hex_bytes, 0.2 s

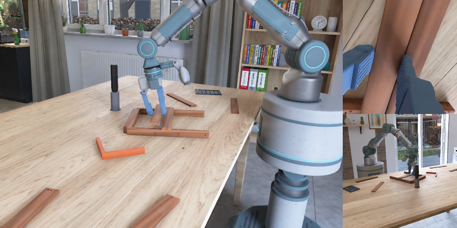R -26 347 1073, 24 97 -2, 97 -24 -5, 34. Base. Camera 405, 1 32 95, 100 -3 0

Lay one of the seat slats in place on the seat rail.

8057FA8097FE8057F3FEB800800800
